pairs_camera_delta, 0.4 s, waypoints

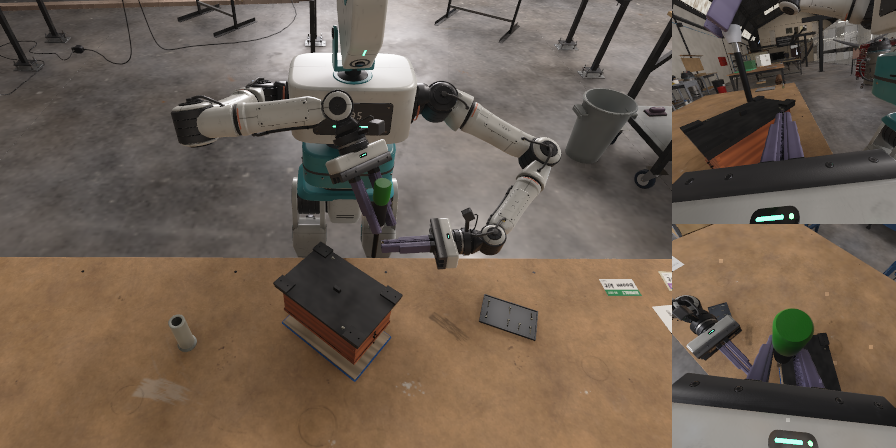R 99 0 889, 37 91 19, -81 41 -42, 30. L 125 56 1048, -100 6 6, -1 -73 69, 2. Base. Camera 1767, 2 -69 -72

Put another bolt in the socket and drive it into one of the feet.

R: position x=+28 y=-41 z=+39 rotation rx=+0.3 ry=-3.6 rz=-4.3 grip=-29 | L: position x=+0 y=+0 z=+0 grip=-2 | base forward=+0 left=+0 turn_left=+0.0
